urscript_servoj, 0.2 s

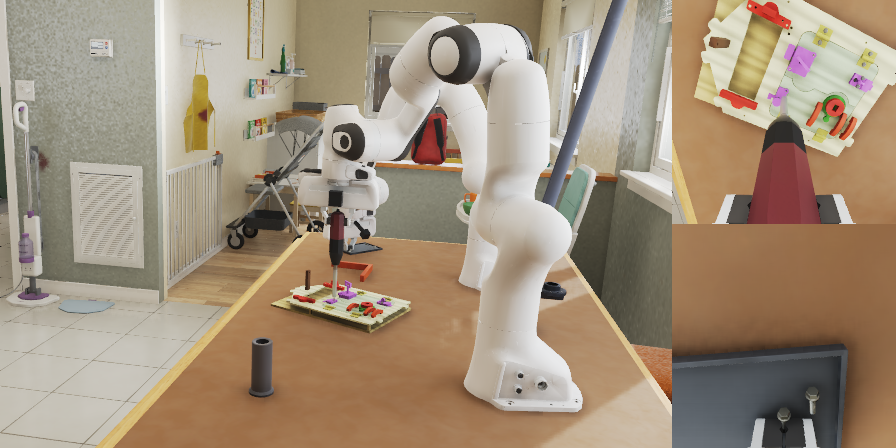R joints -27 30 -2 133 3 17 17, 506 -608 15, 0 0 -100, 74 67 0, 2. L joints -23 6 64 130 -7 47 -44, 455 14 241, 0 -1 -100, -100 0 0, 34. Camera 208 1623 590, 15 -96 -22, -99 -16 4
servoj([-0.4712, 0.5301, -0.0282, 2.3160, 0.0477, 0.2920, 0.2933]) # right
rq_move(250) # right
servoj([-0.3989, 0.1040, 1.1242, 2.2669, -0.1154, 0.8245, -0.7727]) # left
rq_move(146) # left

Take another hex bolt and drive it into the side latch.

servoj([-0.4672, 0.5027, -0.0312, 2.3255, 0.0465, 0.3084, 0.2955]) # right
rq_move(255) # right
servoj([-0.3963, 0.1087, 1.1221, 2.2644, -0.1203, 0.8285, -0.7691]) # left
rq_move(255) # left
